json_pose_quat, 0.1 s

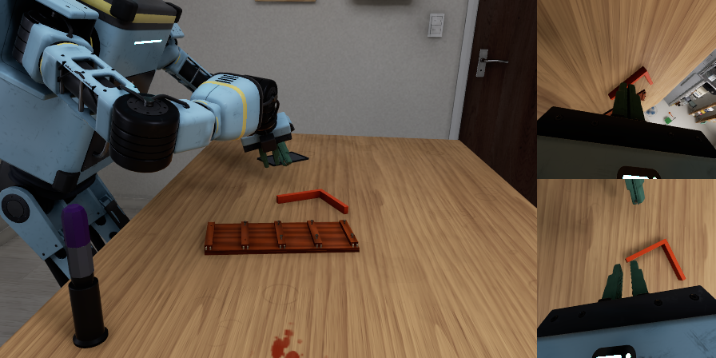R 462 -42 123, 9 54 -83, 94 24 26, 15. L 485 125 74, 46 -52 -72, 79 -13 60, 2. Base. Camera 581 -1079 431, -11 94 -32, 99 12 1
{"right": {"position": [0.462, -0.042, 0.123], "rotation": [0.127, -0.560, -0.777, -0.259], "gripper": 0.015}, "left": {"position": [0.485, 0.125, 0.074], "rotation": [0.375, 0.751, 0.542, 0.036], "gripper": 0.002}, "base": [0.000, 0.000, 0.000]}

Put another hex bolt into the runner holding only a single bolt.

{"right": {"position": [0.467, -0.018, 0.131], "rotation": [0.112, -0.554, -0.778, -0.274]}, "left": {"position": [0.482, 0.076, 0.080], "rotation": [0.402, 0.670, 0.622, -0.052], "gripper": 0.000}}
